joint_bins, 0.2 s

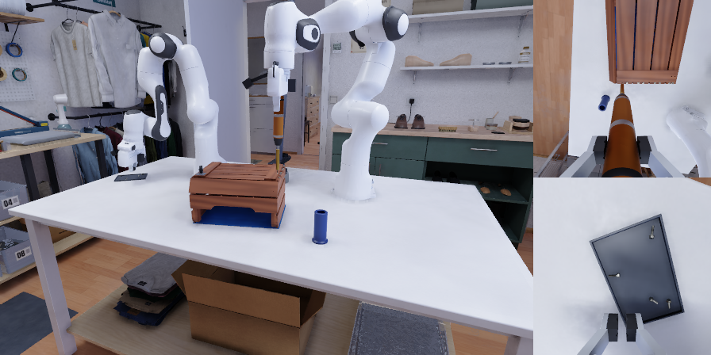R joints -73 13 -2 158 -65 -1 -117, 230 -687 58, 4 -15 -99, -96 -29 0, 8. L joints 37 -23 -11 134 -3 68 -48, 452 170 392, 1 -3 -100, -97 -23 -1, 31. Camera 1372 523 468, -88 -38 -29, -39 92 -1

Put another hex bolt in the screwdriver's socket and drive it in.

80 128 166 135 168 135 53 29 128 128 128 128 128 128 128 0
